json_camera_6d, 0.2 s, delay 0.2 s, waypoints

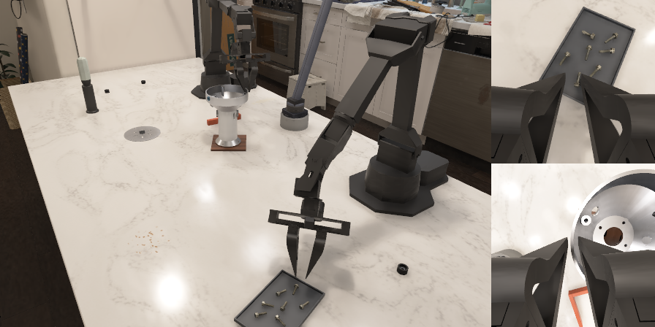R 3 -231 1180, 5 97 24, -97 11 -22, 11. L 104 198 709, -17 97 -17, -97 -13 23, 17. Camera 565, 0 -87 -49
{"right": {"position": [0.003, -0.231, 1.180], "rotation": [0.239, 0.223, -0.945, -0.970, 0.105, -0.221], "gripper": 0.011}, "left": {"position": [0.104, 0.198, 0.709], "rotation": [-0.197, -0.200, -0.960, -0.965, -0.131, 0.226], "gripper": 0.017}}

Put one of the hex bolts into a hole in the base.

{"right": {"position": [0.003, -0.246, 1.171], "rotation": [0.239, 0.235, -0.942, -0.970, 0.106, -0.219], "gripper": 0.018}, "left": {"position": [0.104, 0.198, 0.709], "rotation": [-0.197, -0.199, -0.960, -0.966, -0.130, 0.225], "gripper": 0.018}}
